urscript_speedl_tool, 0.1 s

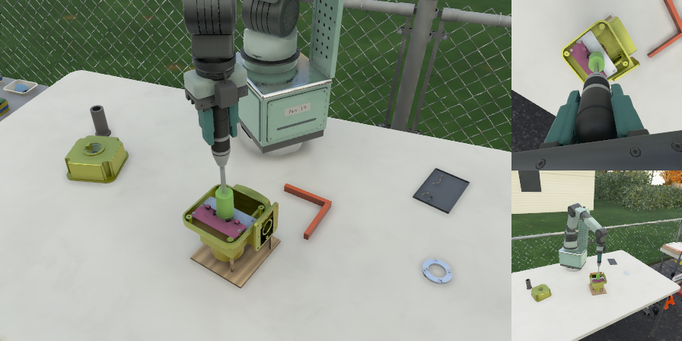R -67 467 662, 0 100 0, 86 -1 51, 36. Camera 810, 0 65 76, 100 0 0

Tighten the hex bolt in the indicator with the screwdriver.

speedl(in_tool([0.001, -0.002, 0.006, 0.00, 0.00, 0.00]), a=5)
rq_move(254)
